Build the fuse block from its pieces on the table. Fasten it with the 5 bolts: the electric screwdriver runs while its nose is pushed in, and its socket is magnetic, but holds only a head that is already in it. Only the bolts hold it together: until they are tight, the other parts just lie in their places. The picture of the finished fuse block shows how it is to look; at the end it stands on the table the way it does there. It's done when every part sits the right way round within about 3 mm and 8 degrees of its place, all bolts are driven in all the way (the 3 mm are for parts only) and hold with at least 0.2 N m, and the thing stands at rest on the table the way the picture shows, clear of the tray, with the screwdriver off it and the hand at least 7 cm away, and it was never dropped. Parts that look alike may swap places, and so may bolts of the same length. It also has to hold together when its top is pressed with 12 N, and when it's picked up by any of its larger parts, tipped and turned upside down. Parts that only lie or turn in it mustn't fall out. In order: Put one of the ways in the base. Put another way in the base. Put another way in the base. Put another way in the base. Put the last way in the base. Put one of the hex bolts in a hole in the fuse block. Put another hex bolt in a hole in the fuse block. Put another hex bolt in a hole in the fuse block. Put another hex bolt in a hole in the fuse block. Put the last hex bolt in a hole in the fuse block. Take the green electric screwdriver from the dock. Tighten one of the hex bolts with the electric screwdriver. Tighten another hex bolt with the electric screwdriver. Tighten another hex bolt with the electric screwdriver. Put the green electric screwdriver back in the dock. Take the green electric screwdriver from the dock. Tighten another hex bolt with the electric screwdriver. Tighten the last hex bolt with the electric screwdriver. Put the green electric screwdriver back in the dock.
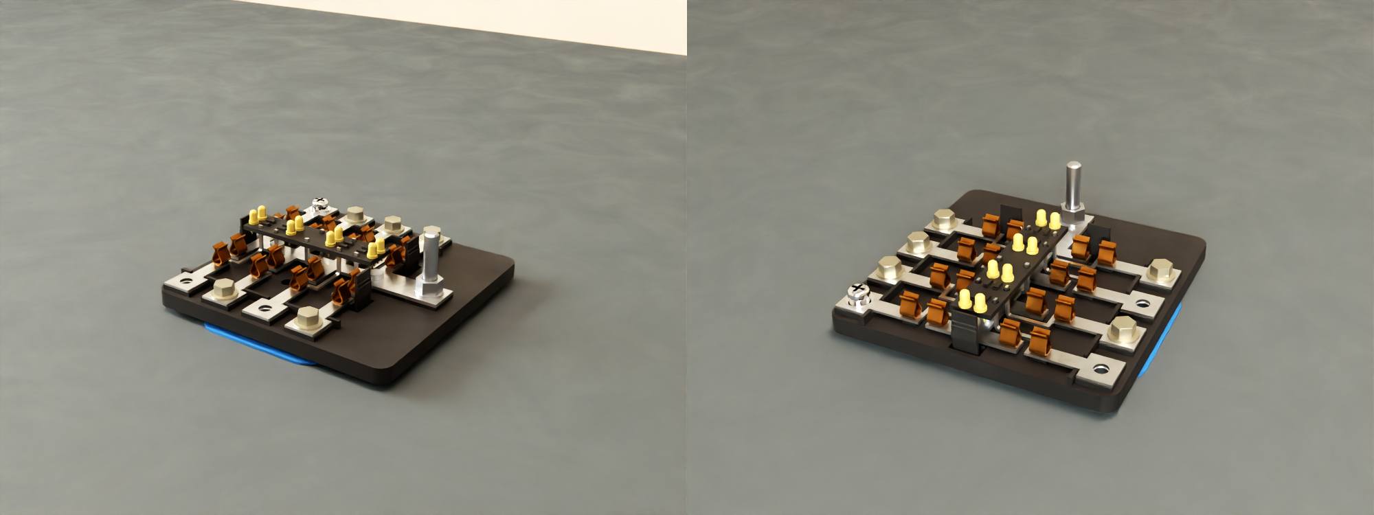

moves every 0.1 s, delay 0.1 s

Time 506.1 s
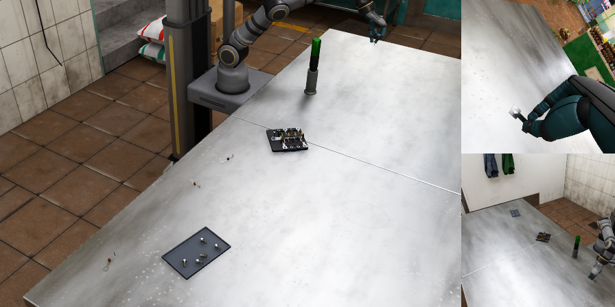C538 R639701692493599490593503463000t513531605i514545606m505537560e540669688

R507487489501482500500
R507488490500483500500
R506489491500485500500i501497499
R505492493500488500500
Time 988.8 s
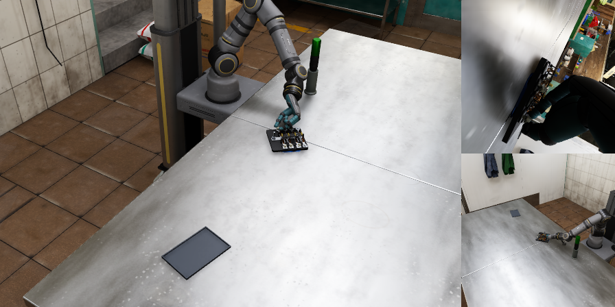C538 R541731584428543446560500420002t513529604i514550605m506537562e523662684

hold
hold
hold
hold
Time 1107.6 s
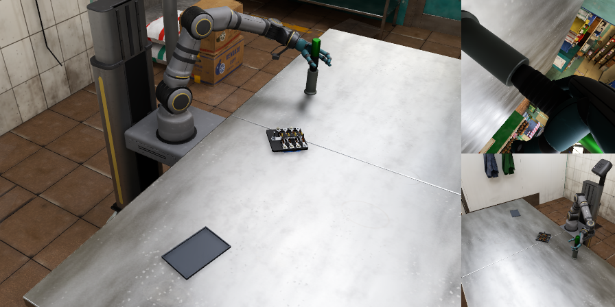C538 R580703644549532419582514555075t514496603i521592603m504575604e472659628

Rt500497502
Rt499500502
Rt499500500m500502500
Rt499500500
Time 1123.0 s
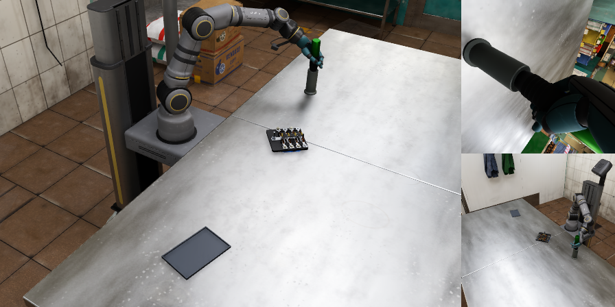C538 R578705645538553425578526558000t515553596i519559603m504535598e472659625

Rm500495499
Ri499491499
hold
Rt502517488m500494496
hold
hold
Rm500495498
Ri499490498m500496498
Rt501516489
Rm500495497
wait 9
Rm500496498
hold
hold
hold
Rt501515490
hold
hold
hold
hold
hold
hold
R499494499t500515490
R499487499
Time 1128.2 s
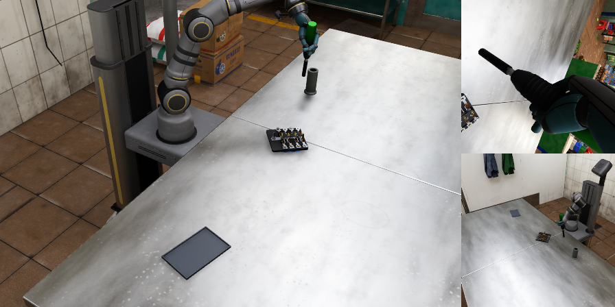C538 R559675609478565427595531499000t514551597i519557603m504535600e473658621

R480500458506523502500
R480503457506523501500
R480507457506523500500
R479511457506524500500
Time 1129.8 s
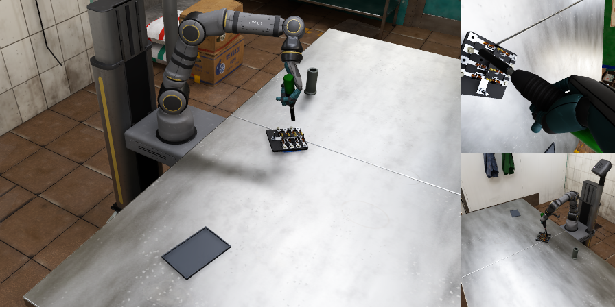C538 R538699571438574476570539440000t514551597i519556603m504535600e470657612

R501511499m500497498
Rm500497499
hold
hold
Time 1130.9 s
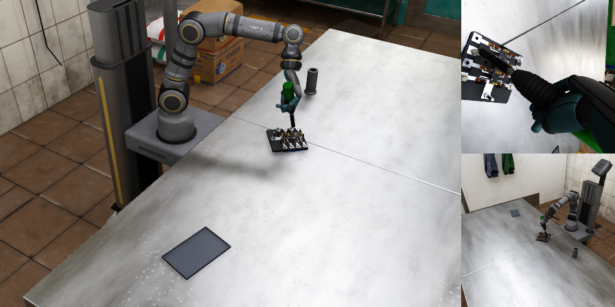C538 R538703571438575476570539440000t514551597i519556602m504535600e470657612

hold
Rt501513492
hold
hold
hold
Rt501515491i499491498m500495498
hold
hold
Rm500494497
hold
hold
Rt501516490
hold
hold
hold
hold
hold
hold
hold
Rm500494496
hold
hold
Rm500495497
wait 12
Rm500495498
hold
hold
Rm500494496
hold
hold
Rm500495497
hold
hold
hold
hold
R500500499501499501500
R499501500501499502500
R499502500502498502500
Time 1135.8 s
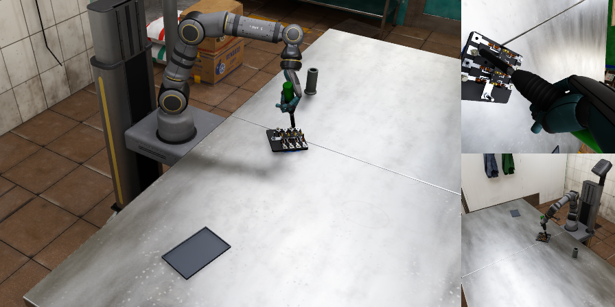C538 R538703571438575476570539440000t514551598i519556603m504534600e470657612

R499502500502499502500
R500502500
R500501500501500501500
Ri500490497
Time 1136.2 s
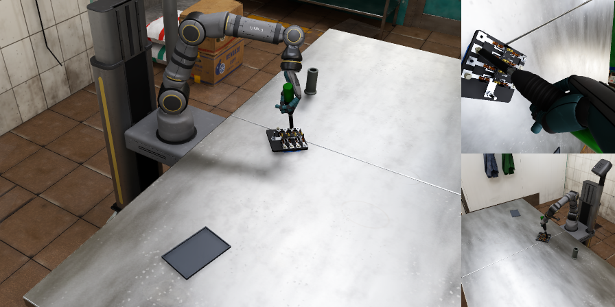C538 R538704571436573477570542442000t514551598i519556603m504534600e471658612

Rm500496498
hold
Ri499491498
Rm500495497
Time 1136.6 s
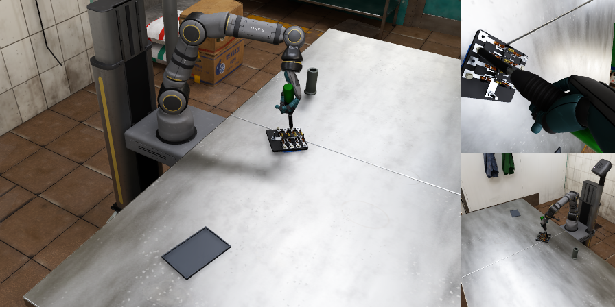C538 R538704571436573477569542442000t514551598i520556603m504535601e471658612

hold
hold
hold
Rm500495498
hold
hold
hold
Rm500494496
hold
hold
Rm500495497
hold
Rt502516490
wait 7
Rm500496498
hold
hold
hold
Rm500495497
hold
hold
hold
R500499498
hold
R500500498m500496498
hold
hold
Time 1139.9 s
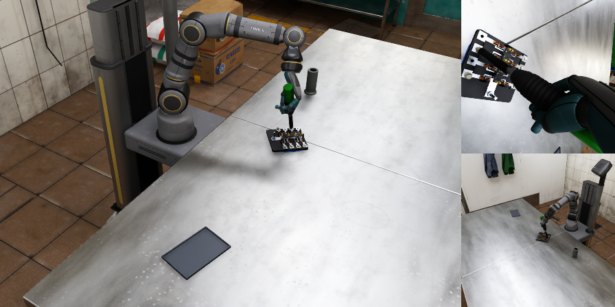C538 R538704571436573477569542442000t515550598i520556603m504534600e471658612

R500499499
hold
hold
hold
hold
hold
hold
hold
hold
Rm500495497
hold
hold
hold
Rm500496498
hold
hold
Rm500495498
hold
Rm500495497
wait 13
Ri498490497
R500501500t502516490
R500503500
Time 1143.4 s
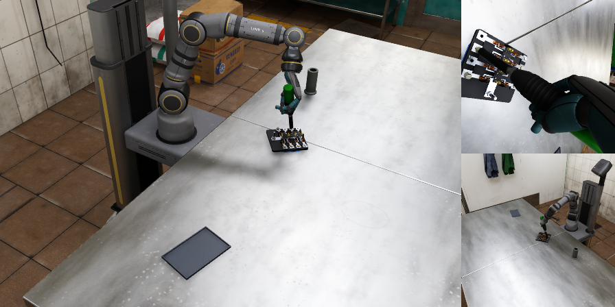C538 R538704571436573477569542442000t515550598i520556603m504534600e471658612

R501504500
R501505500m500496498
R501506501
R500504501
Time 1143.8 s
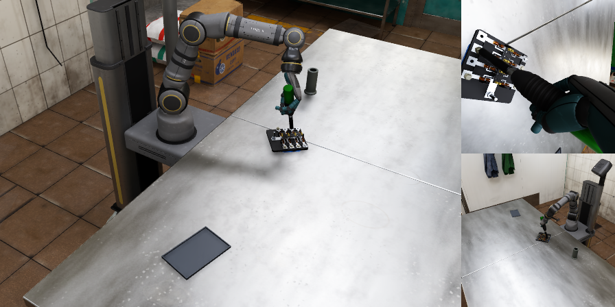C538 R538705570436573477570542442000t514550598i519556603m504534601e471658612

hold
R500502500m500495497
hold
R501503500
R501503500
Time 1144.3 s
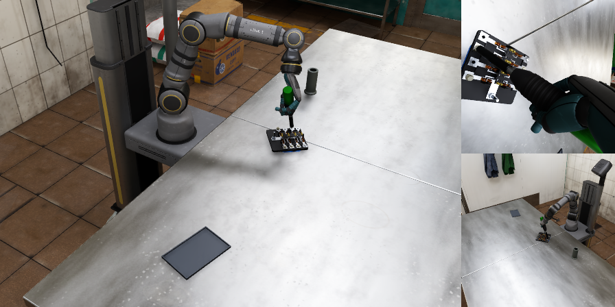C538 R538706571436574477570542442000t514550598i519556602m504535600e471658612

hold
R501503500
hold
R501503502499499501500
R502502503497499502500
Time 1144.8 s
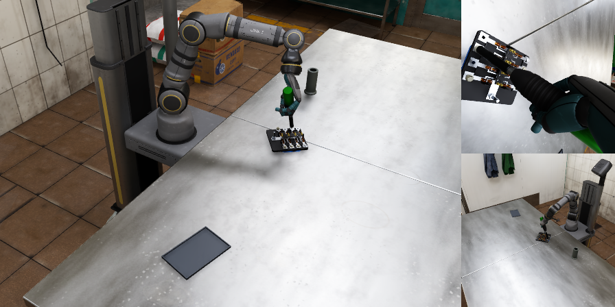C538 R538706571437574477570542442000t514550598i519556602m504535600e471658612

R503501506495499503500
R504500508493500504500
R505499512491500505500
R506499514489500506500
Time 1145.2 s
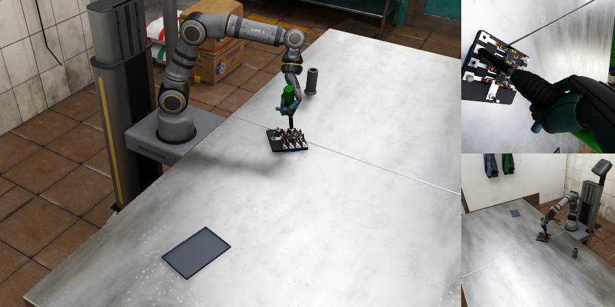C538 R538706572435572474569541441000t514550598i519556602m504534600e472658613

R508499516487500507500
R508500517486500507500
R508501518486500507500
R508502518487499507500t504521485i499493499m499492494
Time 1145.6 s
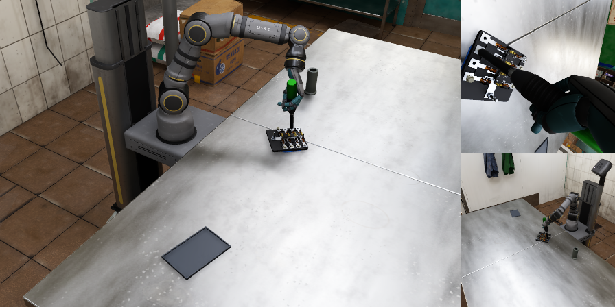C538 R540704577431563464567535434000t514550598i519555602m504534600e476659615

R507503516488500507500
R506502514490500507500
R505503510492500506500m499493496
R504503507495500505500
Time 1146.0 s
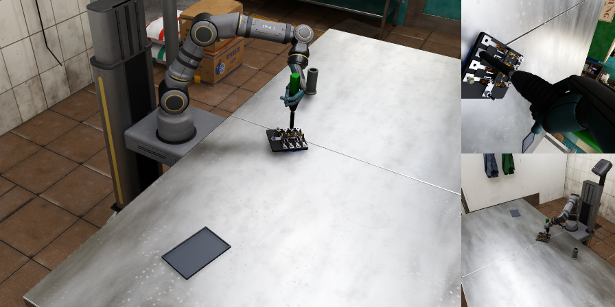C538 R542703581429556457565530430000t514551598i518556603m504533599e479661617

hold
hold
Rm499493495
hold
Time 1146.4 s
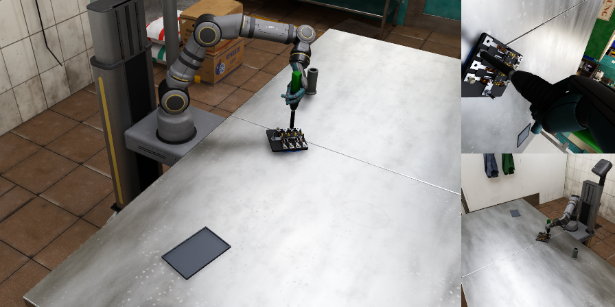C538 R543703583427551455564529429000t515551598i518556603m504533599e481662619

hold
hold
hold
R500503499500500501500
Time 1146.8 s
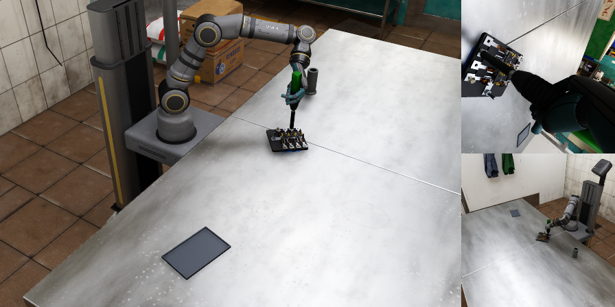C538 R543703583427551455564529429000t515551598i518556603m504533599e481662619

hold
hold
R501503500
hold
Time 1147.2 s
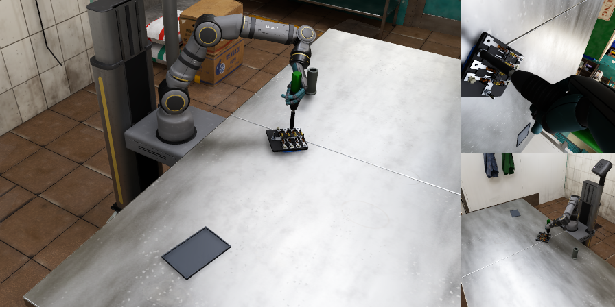C538 R543703583427551455564529429000t515551598i519556603m504533599e481662619

R501504500
hold
R500503499
R500503499
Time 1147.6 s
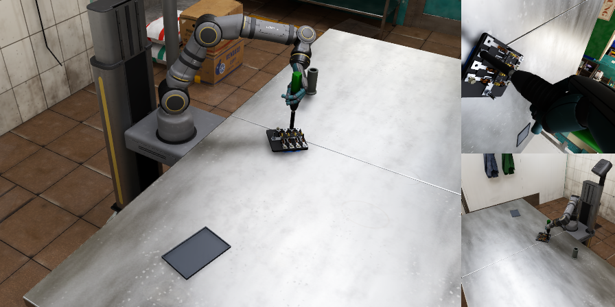C538 R543703583427551455564529429000t515551598i519556603m504533599e481662619

hold
hold
R500504500
hold
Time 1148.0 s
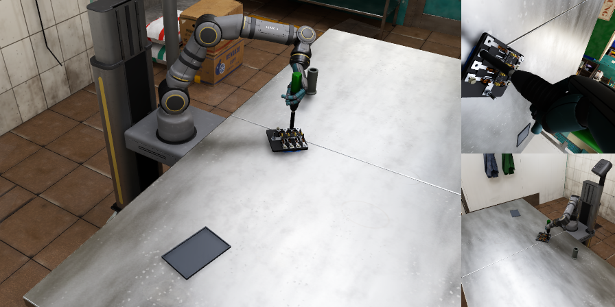C538 R543703583427551455564529429000t515551598i519556603m504533599e481662619

R500503500
hold
Rm499494496
R500504499
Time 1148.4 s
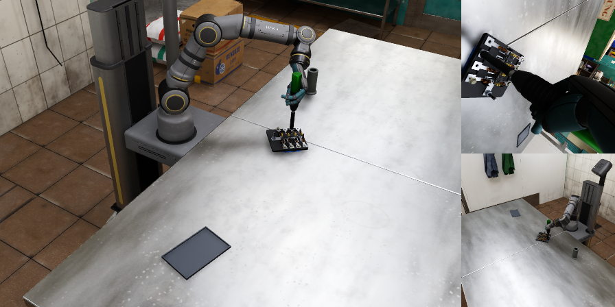C538 R543703583427551455564529429000t515551598i519556603m504533599e481662619

hold
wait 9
Re502501495
R501497500
R501485500
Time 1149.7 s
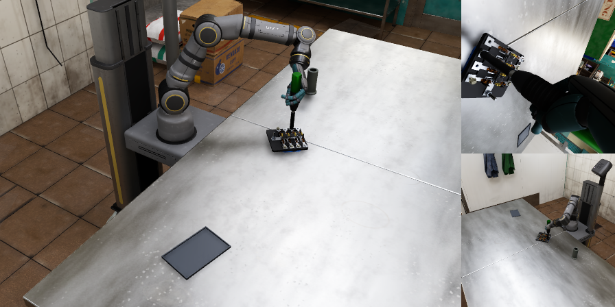C538 R543703583427551455564529429000t515551598i519556603m504533599e481662618

R501478500t502520485
R500481500
Rt502520486m499494497
R499496499
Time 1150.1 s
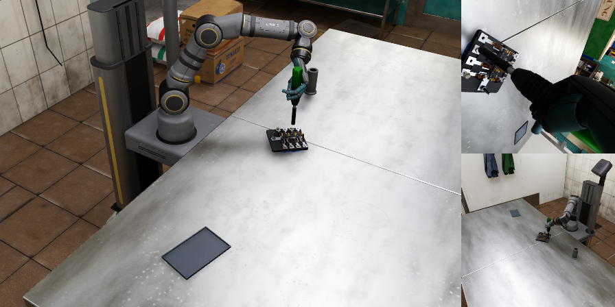C538 R543698583426550455564530429000t515551597i519557603m504533599e481662617

R500499499500500500500t502519486
R500499499m499493495
hold
hold
Rm499494496
hold
hold
hold
Rt501519487
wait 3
Rt501520486
hold
hold
Rt501519486
hold
hold
Ri500491498
hold
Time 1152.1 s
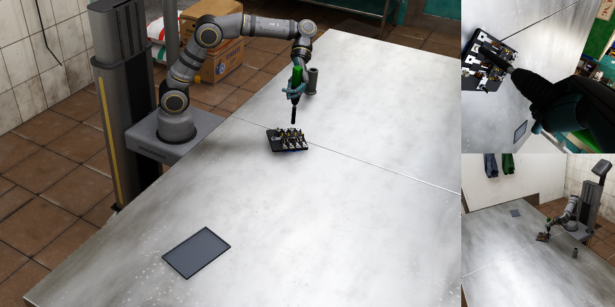C538 R543698583426550455564530429000t515551597i519557603m504533599e481662617

hold
Rt501519487
hold
hold
Rt501519486m499494497
hold
hold
Rt501519487m499493496
Rm499493495
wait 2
Rm499494496
Ri498491498
hold
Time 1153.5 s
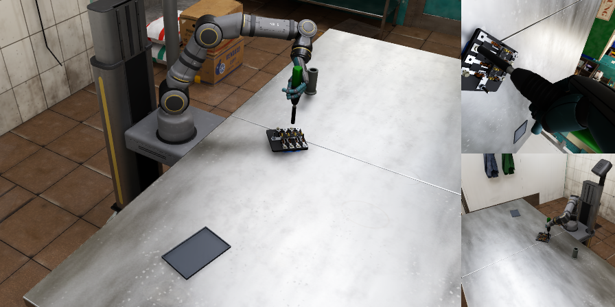C538 R543698583426550455564530429000t515551598i520556603m504532599e481662617

hold
hold
hold
hold
Rm499495497
hold
hold
hold
hold
hold
hold
Rt500519487
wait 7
R499499499
R496500498501501499500
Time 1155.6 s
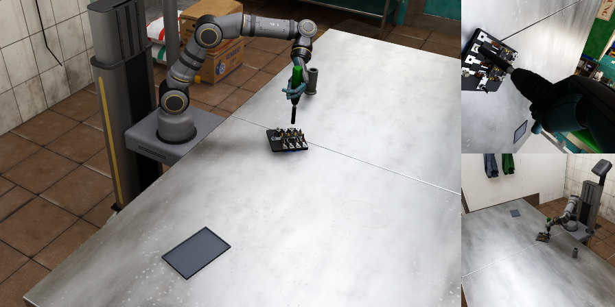C538 R543698583426550455564530429000t515551598i519556603m504533599e481662617

R491500497502503498500
R483501494504506495500
R474502492506508493500
R468502489507510492500
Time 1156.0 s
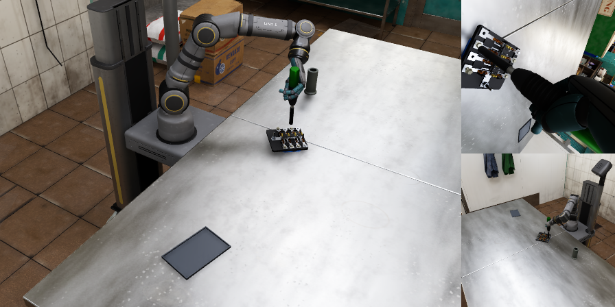C538 R540698582426553459562530427000t515551598i519556603m504533599e479661617

R464502489508511491500
R466503489507511492500
R470503491506510493500
R480505493505507495500
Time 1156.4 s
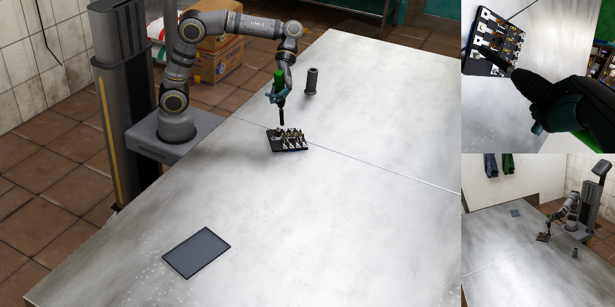C538 R527700579427563473555531422000t515551598i519556603m504533599e467657614

R488506495
R495505497
R498503499
hold
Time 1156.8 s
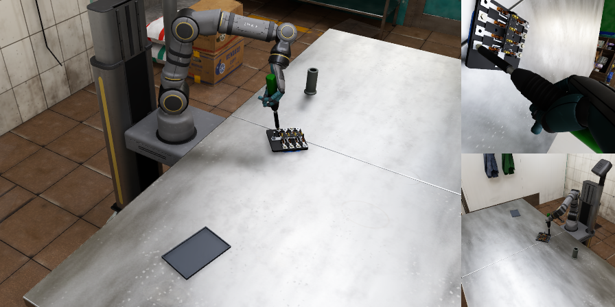C538 R524702578428565477553531421000t515551598i519556603m504533599e464656614

hold
hold
hold
hold
hold
hold
hold
hold
hold
hold
Rt500519487
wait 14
Rt499519487
hold
hold
hold
hold
hold
hold
R501499498
hold
R501500498
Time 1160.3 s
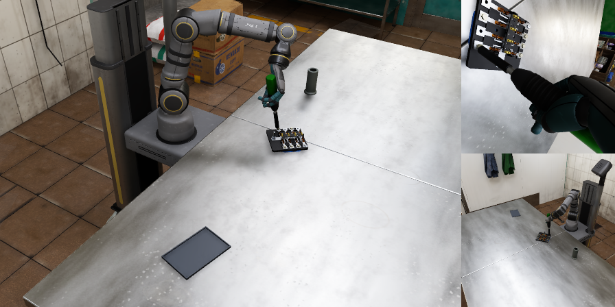C538 R525702578428565477553532421000t514551598i519556603m504533599e464656614

hold
hold
R500499499
hold
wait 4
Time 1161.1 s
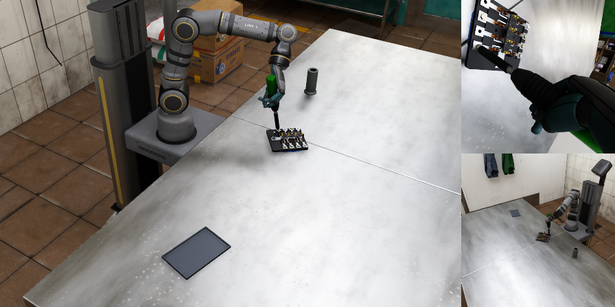C538 R525702578428565477553532421000t514551598i519556603m504533599e465656614

Rm499495498
hold
Rm499495497
Rm499494496
hold
hold
hold
hold
hold
hold
hold
hold
hold
Rt500518487
hold
hold
hold
Rt499518488
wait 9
R501500499
R501502499
R501504499
R500505500
R500505500
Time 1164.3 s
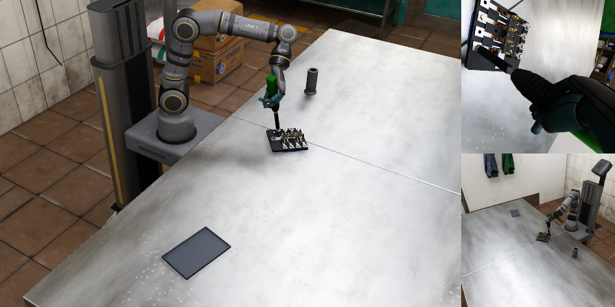C538 R525703577428566477553531421000t514551598i519556603m504533599e465656614

hold
hold
hold
R500502500t500518487
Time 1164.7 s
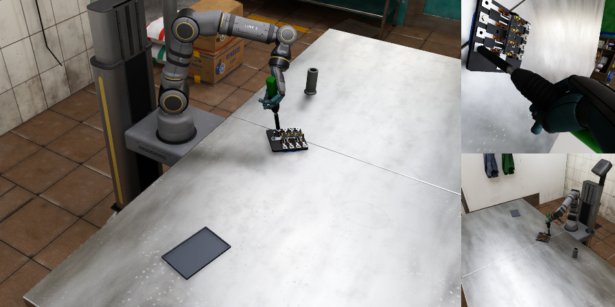C538 R525704578428566478553531421000t514551598i518556603m504533599e465656614

R500503500
hold
Rt500518488
R501502500
R501503500
R502503500500500501500
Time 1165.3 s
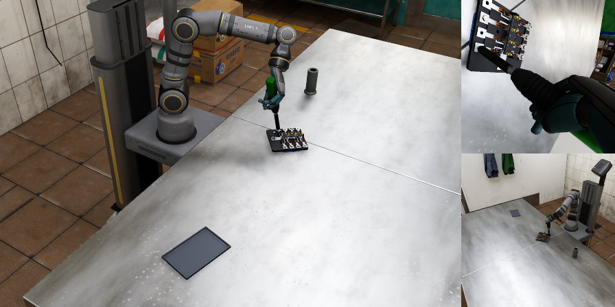C538 R525704578428566478553531421000t514551598i518556603m504533599e465656614

R503502501499500502500
R505501503497500504500
R508500506496500507500
R511500508494500509500
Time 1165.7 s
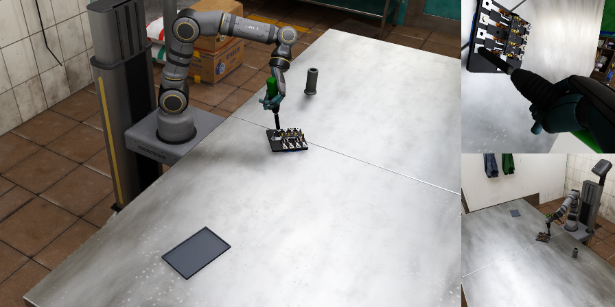C538 R526704578427565477553530421000t514551598i518556603m504532599e467656614

R513501509494500510500
R513501509493500510500
R512502508494500510500
R510502507495500509500
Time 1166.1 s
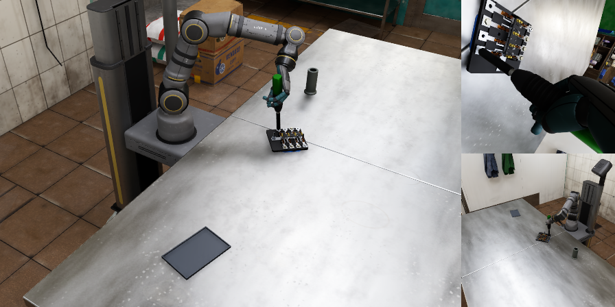C538 R529703580422557473550530419000t514551598i518556603m504532599e472658615

R508503505496500507500
Rt504521485i500492498m499494496
hold
R501503500
